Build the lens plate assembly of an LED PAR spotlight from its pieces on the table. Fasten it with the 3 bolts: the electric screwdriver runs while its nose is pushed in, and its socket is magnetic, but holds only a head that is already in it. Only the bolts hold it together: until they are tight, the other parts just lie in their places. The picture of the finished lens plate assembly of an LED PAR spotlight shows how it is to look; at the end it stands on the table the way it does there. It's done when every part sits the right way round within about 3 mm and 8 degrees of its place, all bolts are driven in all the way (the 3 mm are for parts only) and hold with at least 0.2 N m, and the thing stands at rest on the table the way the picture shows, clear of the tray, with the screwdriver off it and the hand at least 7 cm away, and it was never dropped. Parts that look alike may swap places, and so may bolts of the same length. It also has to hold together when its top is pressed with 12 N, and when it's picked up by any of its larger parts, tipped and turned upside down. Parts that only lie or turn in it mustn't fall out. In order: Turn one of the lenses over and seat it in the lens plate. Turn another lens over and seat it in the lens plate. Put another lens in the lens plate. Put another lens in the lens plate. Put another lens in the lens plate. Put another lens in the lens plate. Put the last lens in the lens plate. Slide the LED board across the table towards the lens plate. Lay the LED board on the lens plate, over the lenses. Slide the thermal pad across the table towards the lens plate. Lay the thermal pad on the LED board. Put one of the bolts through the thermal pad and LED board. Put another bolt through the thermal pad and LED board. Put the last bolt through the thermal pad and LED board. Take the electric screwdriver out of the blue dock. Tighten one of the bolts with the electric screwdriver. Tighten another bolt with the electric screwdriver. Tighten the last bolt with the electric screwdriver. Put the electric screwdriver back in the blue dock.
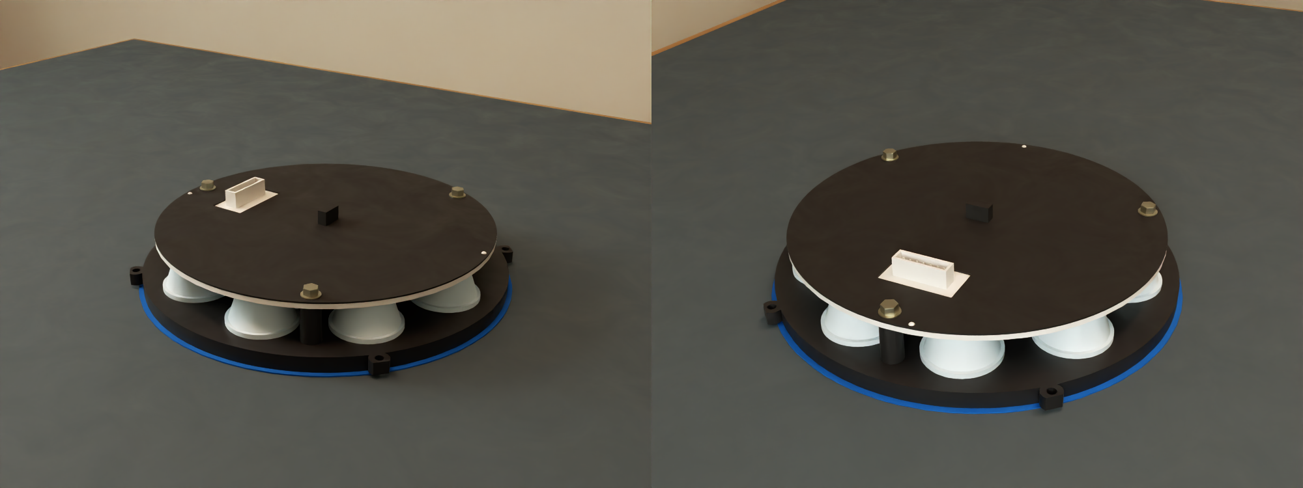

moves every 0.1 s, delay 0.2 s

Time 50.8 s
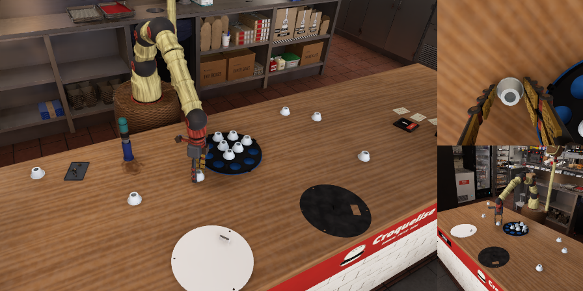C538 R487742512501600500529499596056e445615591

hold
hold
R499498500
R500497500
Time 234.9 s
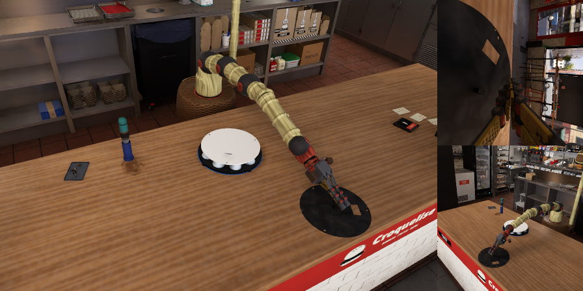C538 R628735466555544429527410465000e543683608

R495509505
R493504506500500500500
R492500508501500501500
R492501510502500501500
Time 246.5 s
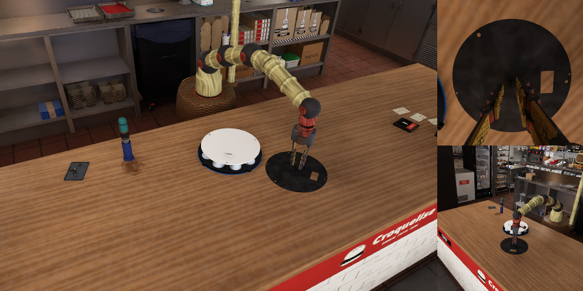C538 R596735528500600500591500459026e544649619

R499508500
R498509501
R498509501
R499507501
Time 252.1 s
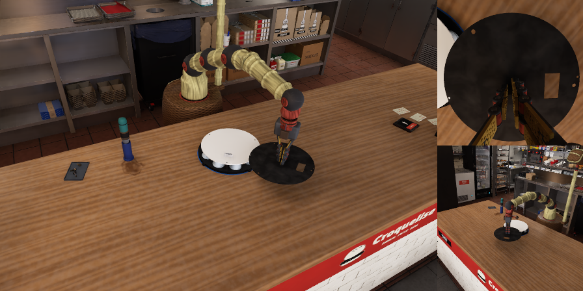C538 R570719513500600500591500459007e514648604

B500477500
hold
hold
hold
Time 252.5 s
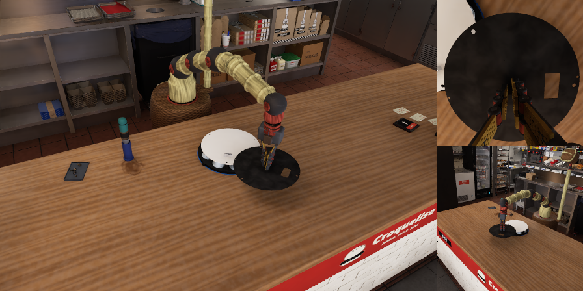C538 R557719507501600500591499459007e505648599

hold
hold
hold
hold
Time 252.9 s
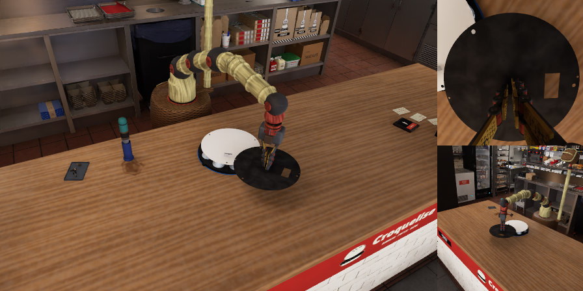C538 R558720508500600500591500459007e505648599

hold
hold
hold
hold
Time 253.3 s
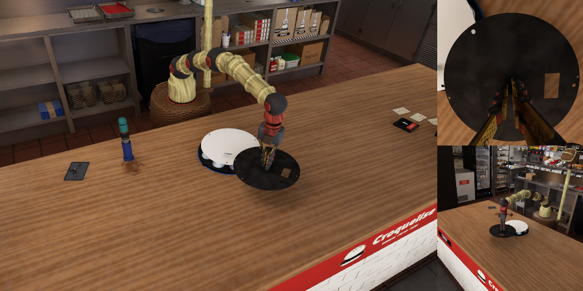C538 R558720508500600500591500459007e505648600

hold
R496497503500502500500
R493496508500505500500
R487494515500510500500
R480493524500518500500
R473493533500524499500
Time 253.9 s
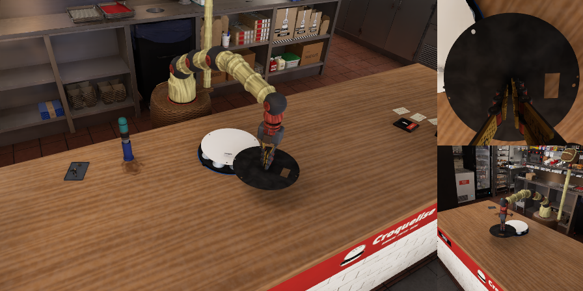C538 R557719509500600500589500454007e503641602

R469495539500529499500
R467496542500531500500
R466498543501532501500
R467500543501532500500
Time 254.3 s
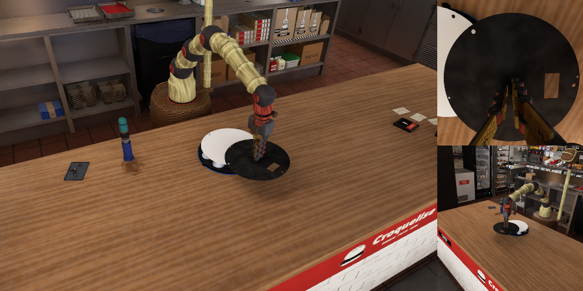C538 R546718524501600499566499425007e494621617

R469500542501532500500
R470501540501531500500
R470503538501530500500
R472507534501527500500
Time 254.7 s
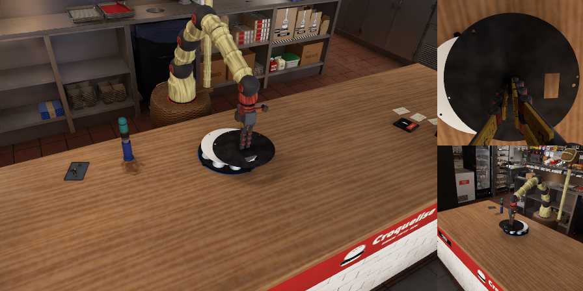C538 R534718542501600499524499403007e485608631

R479509527501521501500
R486509517501514501500
R493508508501507500500
R497505503501503500500
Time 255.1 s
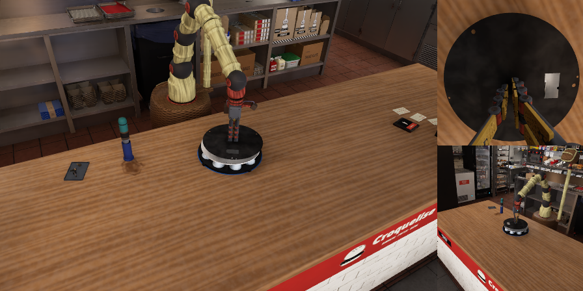C538 R524722556500600499489499401007e480603638

hold
hold
hold
hold
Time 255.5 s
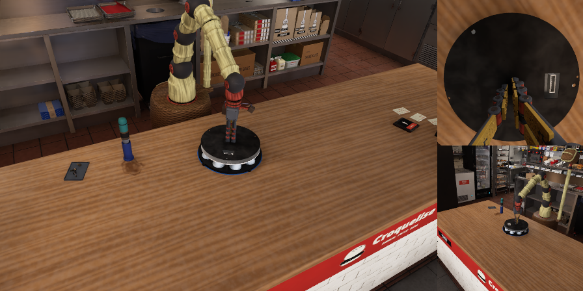C538 R523725557500600501484500401007e480603638

hold
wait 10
R499500500
R499503499
R499506499
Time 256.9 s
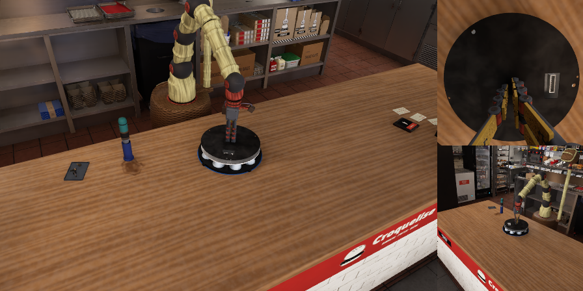C538 R523725557500600500485500401007e480603638

R500507499
R500506499499500499500
R499504500
R499502500
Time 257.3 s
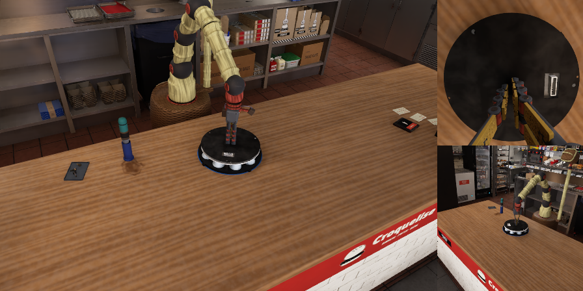C538 R524728556500600500485500401007e481604636

R499500499
R499500499
R499500501
R498499502
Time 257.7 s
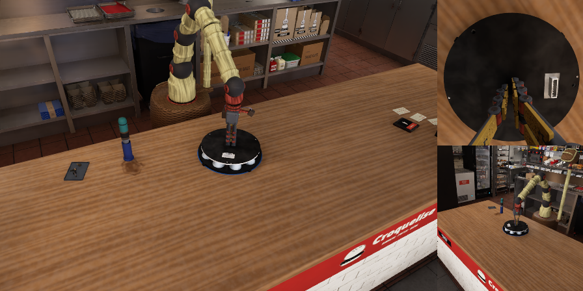C538 R524729556500600500485500401007e481605636

R498499503
R498499502
R498499500
R498499498
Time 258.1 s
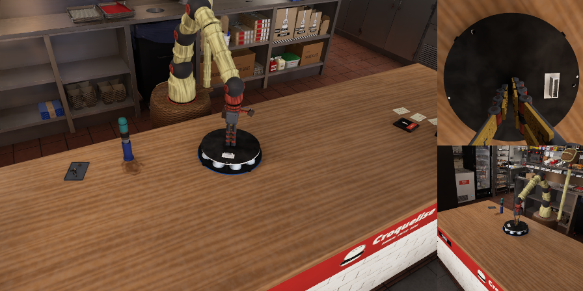C538 R523729557500600499485500401007e481604636

R499499498
hold
R500499501
R501498502
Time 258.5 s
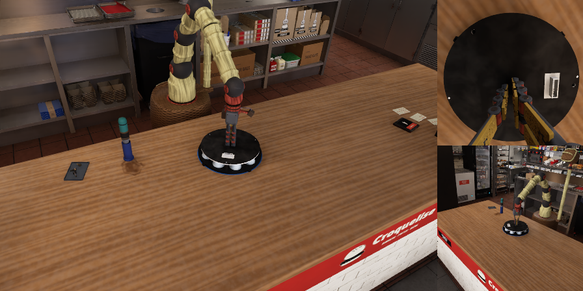C538 R523729556500600500485500401007e481605635

R501499503
R500499502
R498499501
R498499500
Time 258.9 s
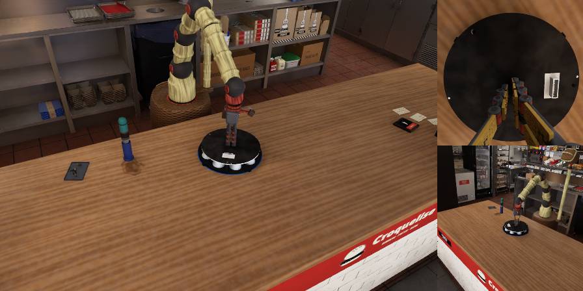C538 R524729557500600500485500401007e482604636

hold
R498499500
R497499500
hold
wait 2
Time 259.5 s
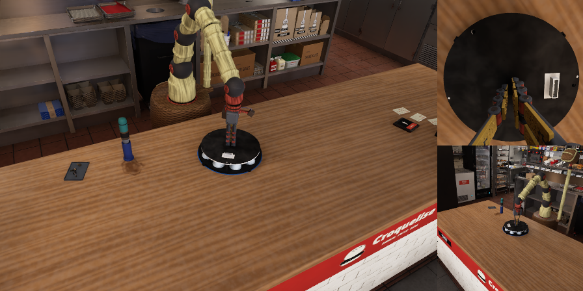C538 R523729556500600500485500401007e481604636

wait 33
R499499500500500500515
hold
hold
hold
hold
hold
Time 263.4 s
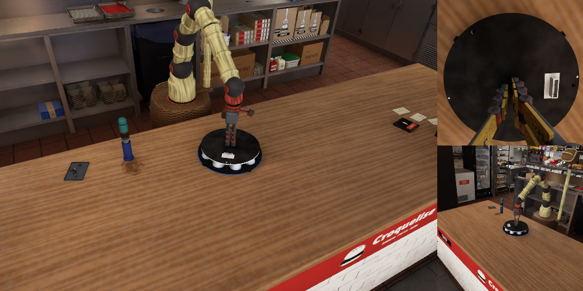C538 R523730556500600500485500401014e481605636

hold
hold
R499498500
R498495500
R497489500
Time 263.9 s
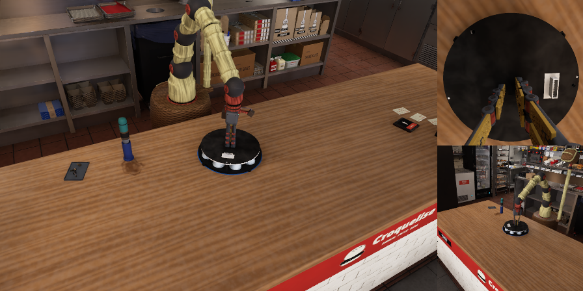C538 R523729556500600500485500401022e481605636

R496481499500499500500
R491475497500496500503
R483470495500493500500
R475467493500489500500
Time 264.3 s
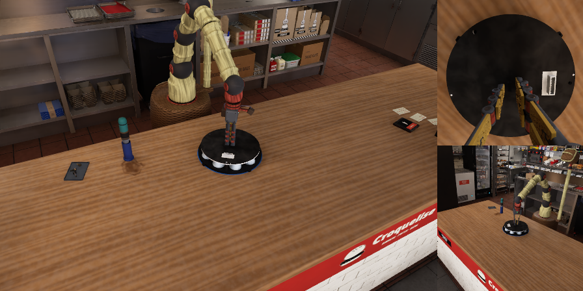C538 R522724556500600500486500401022e479603638

R467467491500485500500
R461470490501483500495
R456476490500481500500
R453481489500480501500
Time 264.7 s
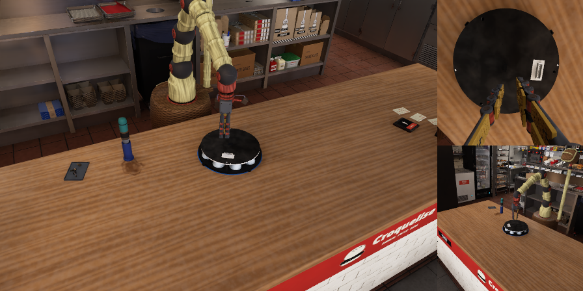C538 R511712553500600499504499400025e472599642

R452485489500479501505
R452488487500479501500
R450492486500478501500
R449494486500478501500
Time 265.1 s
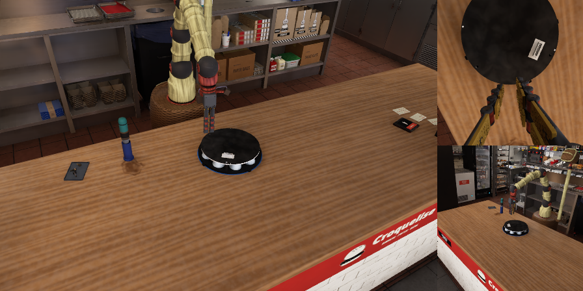C538 R491704549501600500533499406020e465597644

R451494487500478501500
R452494486500478501500
R451497484499477501500
R450500484499477501500
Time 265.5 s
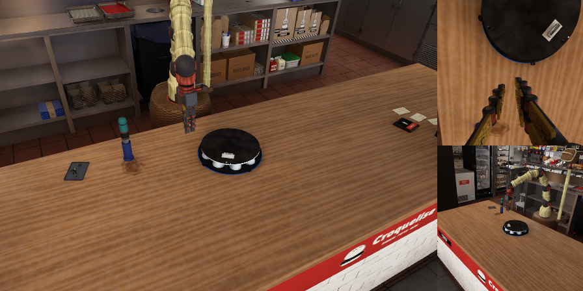C538 R470702543501600500561499421020e458597642

R451501486499477501500
R451502488500477501500
R451503488500478501500
R451504487499478501500
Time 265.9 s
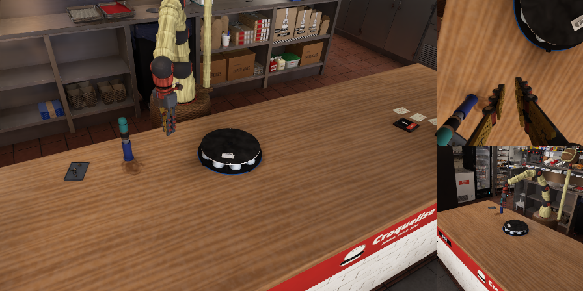C538 R449702537502600500584499446020e451600637

R453505487499478501500
R454507487499479502500
R453508487499480502500
R452510488500480501500
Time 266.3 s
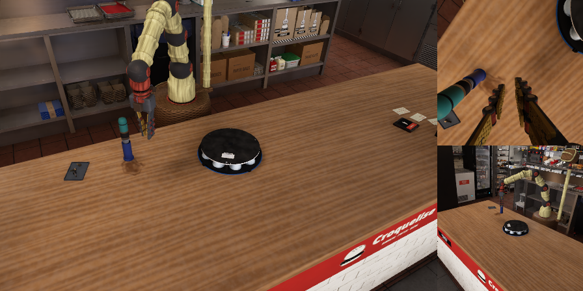C538 R428705532502600500597498475020e444604630

R451513489500479501500
R453516489499479501500
R457518489499480501500
R459520489499481501500
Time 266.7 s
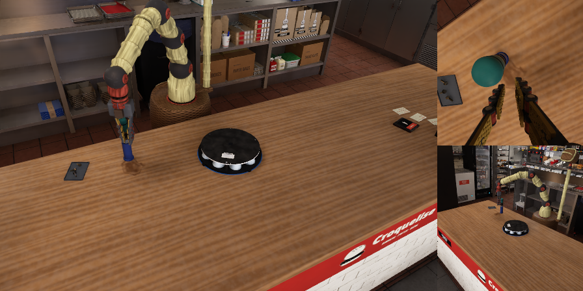C538 R407711527501600501600499506020e434610623

R461524489499482501500
R463527490499484501500
R469528491499486501500
R476524492499489501500
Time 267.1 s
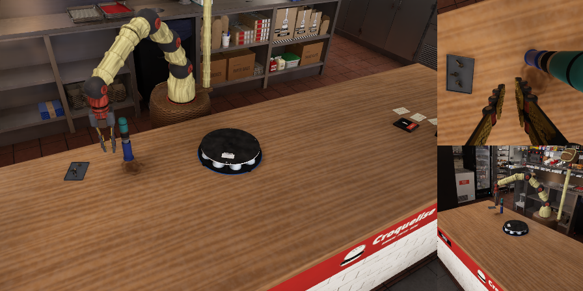C538 R390721523501600500595499533020e425619615

R485517495500493501500
R492509498500496500500
R497502500499498500500
hold
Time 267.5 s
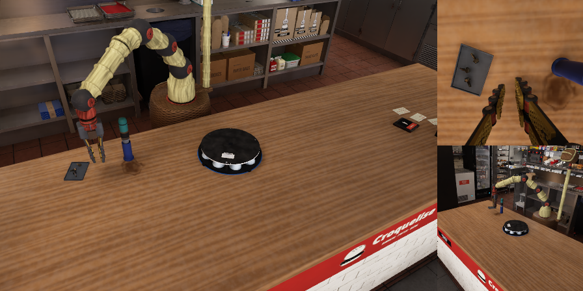C538 R380731520501600501589499546020e420626610

hold
hold
hold
hold
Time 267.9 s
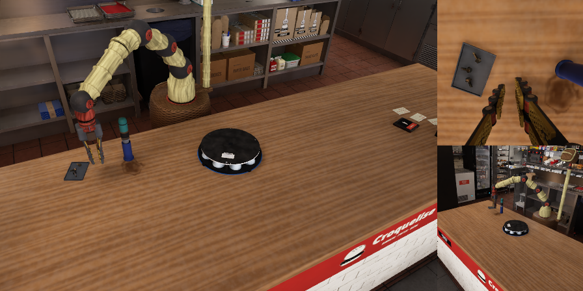C538 R380731520501600500588499547020e420625611

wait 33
R501495502
R501491502
R500487501500503500500
R499485501500508500500
R496487502499516500500
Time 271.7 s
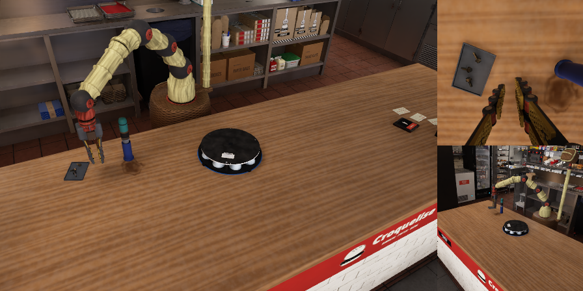C538 R380729520501600500589499546020e420624611

R494491503498523500500
R492496503498529500500
R491499503498533500500
R490501503498535500500
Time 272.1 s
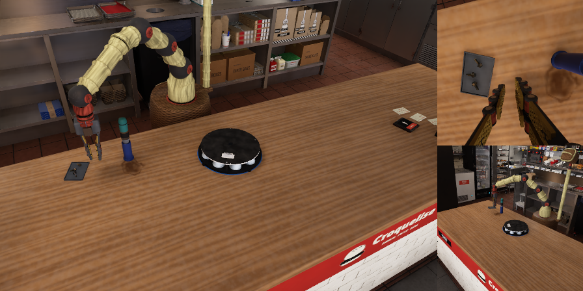C538 R378725520501600498598500521020e420623613

R490501503498535500500
R491501503498535500500
R492502503498536500500
R491503503499536501500
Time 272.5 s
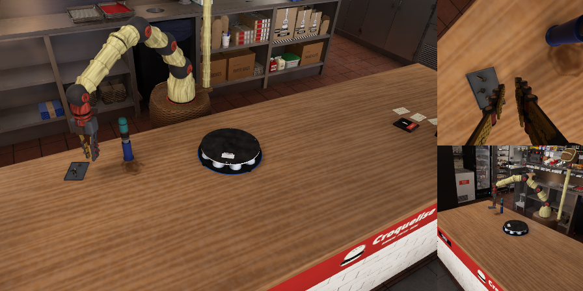C538 R374726521499600496596500471020e418623614

R490504503499535501500
R491504502498535501500
R491503502498536502500
R491501502499536502500
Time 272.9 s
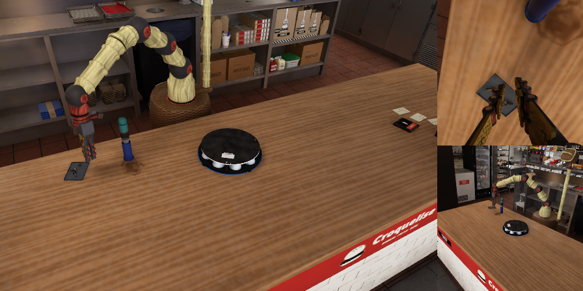C538 R369728522496600495568500427020e417623614

R491502502499535501500
R491503502499535501500
R491503502500535502500
R491504502500535502500
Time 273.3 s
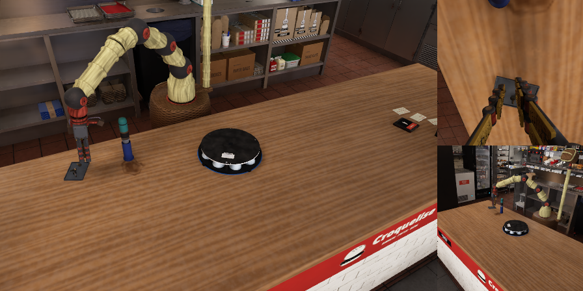C538 R365730523492600498522499403020e416626612

R491505502500535502500
R491503502500532502500
R493502502500528502500
R495501502500520501500
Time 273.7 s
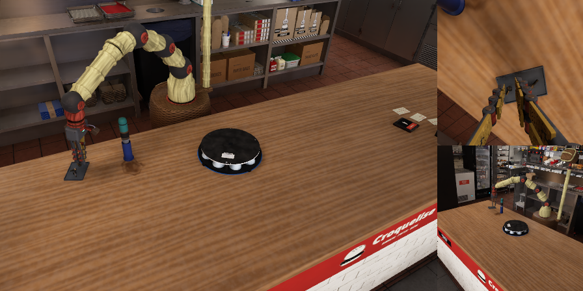C538 R361733523489599503472500404020e414630609

R497501502500512501500
R498500501500506500500
hold
hold
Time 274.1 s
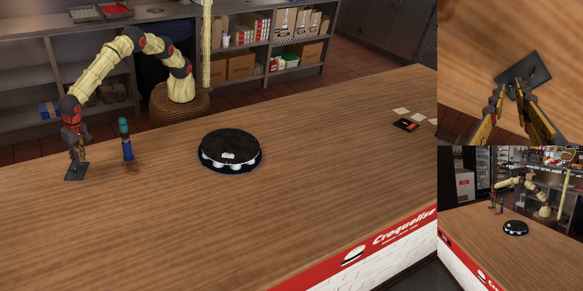C538 R359734524489599507448500415020e413632608

hold
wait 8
R501500502
R501503502499501500500
R501507502499502500500
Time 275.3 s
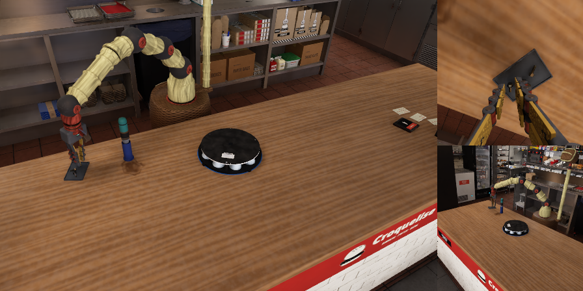C538 R359734523489599507447500415020e413632608

R500509501
R500509500500501500500
R501507500
R501504501
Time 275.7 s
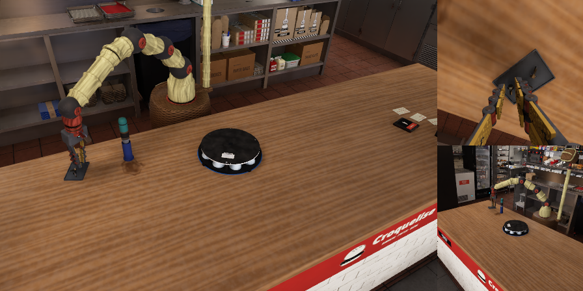C538 R359738524490599506446500416020e413634607

R501501502
hold
hold
R500498501500500500480
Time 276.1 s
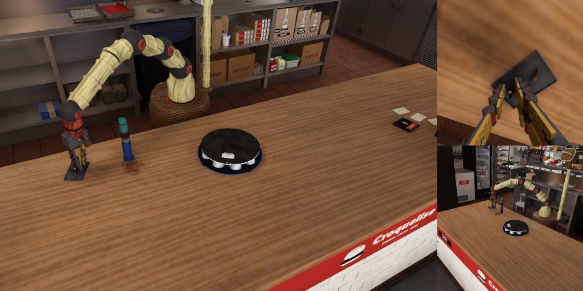C538 R359740523490599507445500416020e412634607

hold
hold
hold
hold
hold
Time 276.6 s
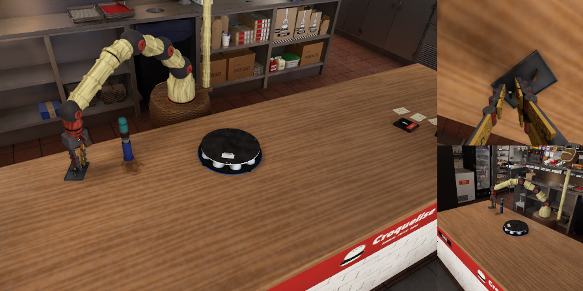C538 R359740523490599507445500416014e412635607

hold
hold
hold
hold
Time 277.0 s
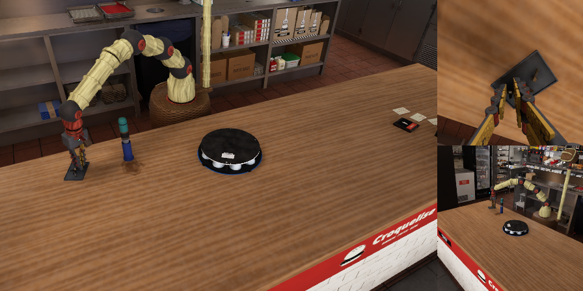C538 R359740523490599507445500416013e412635607

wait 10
R501497501
R501494502
R502487502
R504477503499500500500
R507467504499499498500
R511457506498498497500
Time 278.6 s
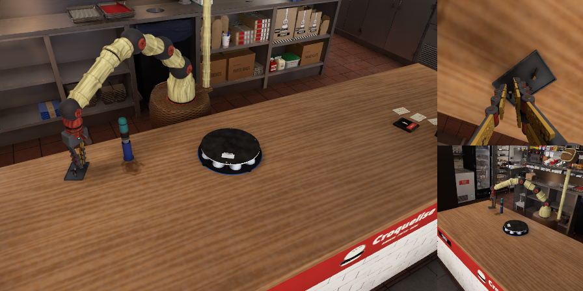C538 R360736524490599506445500416013e413632608

R515453507498497496500
R518451507498497495500
R521453509498497494500
R522454512497496494500
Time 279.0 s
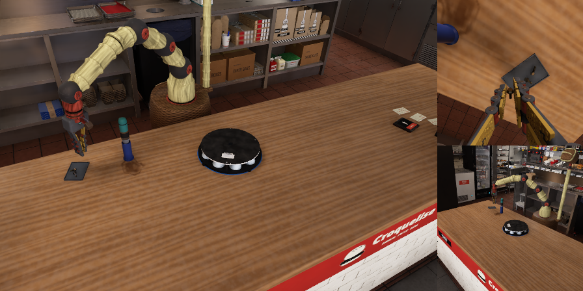C538 R367715526495600502449499414013e417622615

R525455515497495493500
R529457516497495492500
R532460516497495491500
R533464517497494490500
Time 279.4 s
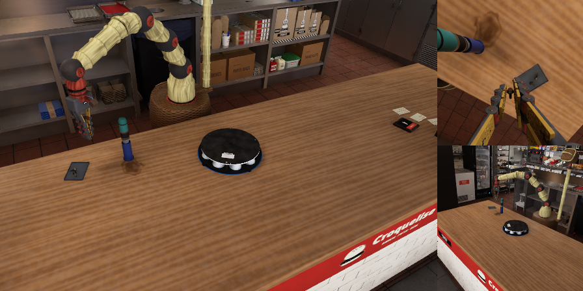C538 R377699530503600497454499411013e422612625

R535468518496493489500
R538473519496493488500
R541475519497493488500
R542476520497493488500
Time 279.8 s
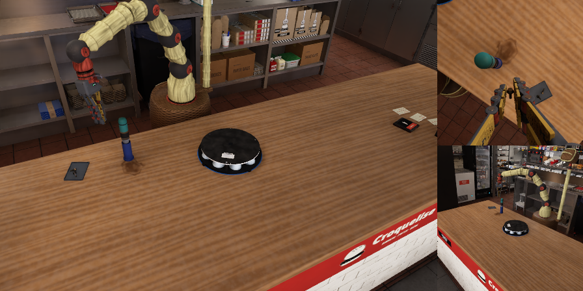C538 R391686537518598491462499407013e428604635

R542478520497493488500
R542479520498492487500
R543482519498492487500
R545487519498492486500
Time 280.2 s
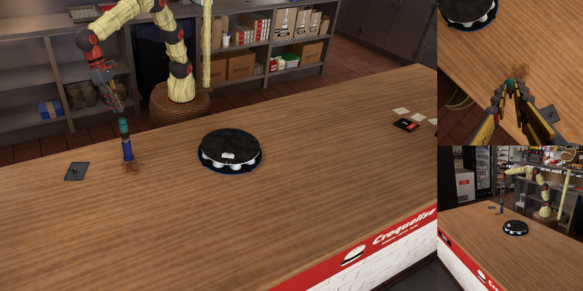C538 R411676545537592489473499404013e433598644

R546491520498492486500
R544492520499492486500e507492509
R543494520499492487500
R543496520499492487500
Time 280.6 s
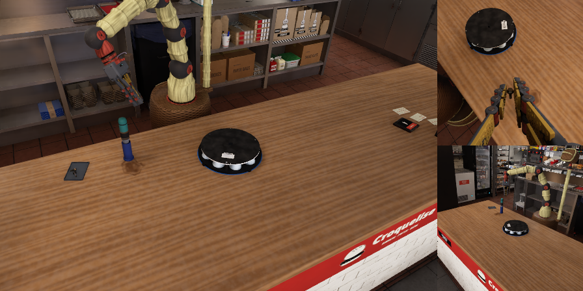C538 R428673551552585491483500401013e437595650

R545500520500492486500
R546503518500493486500
R545509517500493487500
R544513518500492487500
